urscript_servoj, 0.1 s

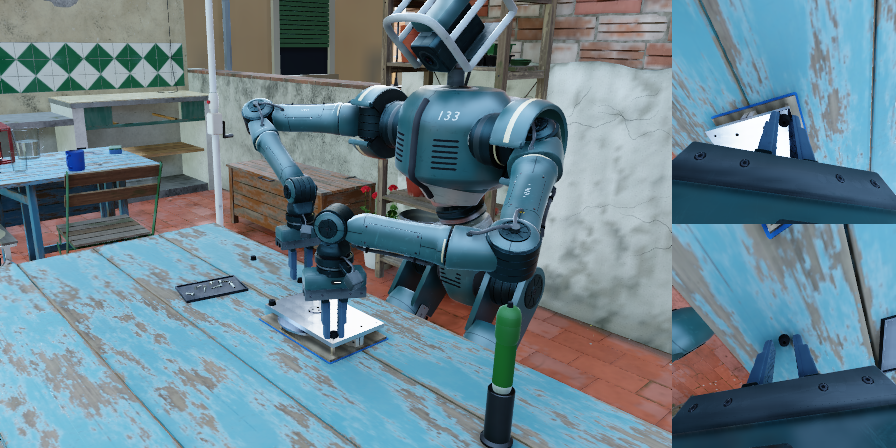R joints 93 58 -126 132 -113 65 5, 297 -223 24, 0 0 -100, 97 -26 0, 26. L joints 62 27 -73 93 -114 95 -59, 465 100 52, 0 0 -100, 86 -51 0, 15. Torso joints 356. Base. Camera 1112 856 567, -62 -72 -30, -76 65 1
servoj([1.6210, 1.0071, -2.2054, 2.3110, -1.9782, 1.1284, 0.0824]) # right
rq_move(195) # right
servoj([1.0889, 0.4735, -1.2728, 1.6242, -1.9935, 1.6513, -1.0332]) # left
rq_move(219) # left
set_torso([0.356])
set_base([0.000, 0.000, 0.0000])

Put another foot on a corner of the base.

servoj([1.5998, 1.0015, -2.2114, 2.3005, -2.0022, 1.1163, 0.0902]) # right
servoj([1.0814, 0.4735, -1.2776, 1.6196, -2.0007, 1.6399, -1.0364]) # left
rq_move(233) # left
